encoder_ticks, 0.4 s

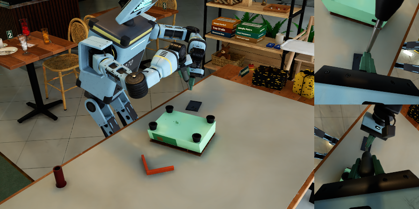R joints 104 29 -72 111 -87 76 -46, 436 1 280, 0 50 -87, 81 51 29, 32. L joints 95 46 -84 114 -91 60 -26, 438 88 150, 0 -51 -86, -100 0 0, 0. Torso joints 441. Base. Camera 1046 -1545 1060, -39 77 -51, 90 44 -4
3233,2382,1227,3310,1056,2912,1528,32,3129,2566,1090,3344,1012,2732,1758,0,441,0,0,2048

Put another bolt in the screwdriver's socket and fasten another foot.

3233,2383,1228,3313,1055,2910,1530,0,3126,2568,1091,3344,1014,2729,1754,15,441,0,0,2048
